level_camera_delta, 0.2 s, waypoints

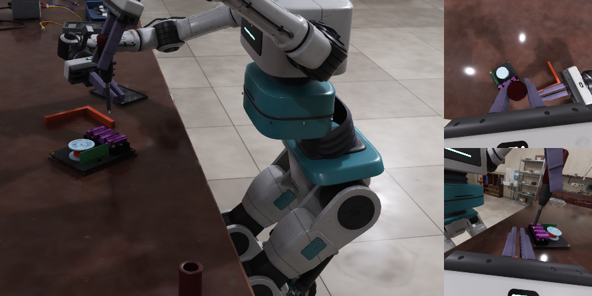R -242 667 1728, 60 26 -76, -79 0 -62, 10. L -266 545 1644, -37 91 -17, -42 0 91, 37. Base. Camera 758, 2 42 91, 100 -4 0

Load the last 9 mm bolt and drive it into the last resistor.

R499498502499501500501 L483519495499521503488 B500500500
